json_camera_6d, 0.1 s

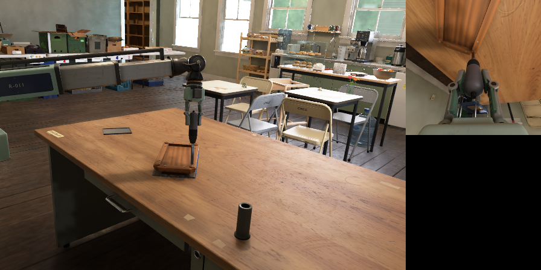R -38 -52 1343, -3 100 2, 93 2 36, 34. Base. Camera 578, 6 -95 -31
{"arm": {"position": [-0.038, -0.052, 1.343], "rotation": [-0.356, -0.027, 0.934, 0.934, 0.019, 0.357], "gripper": 0.034}, "base": [0.000, 0.000, 0.000]}

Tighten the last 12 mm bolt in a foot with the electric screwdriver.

{"arm": {"position": [-0.035, -0.052, 1.344], "rotation": [-0.191, -0.031, 0.981, 0.981, 0.026, 0.192], "gripper": 0.024}, "base": [0.000, 0.000, 0.000]}
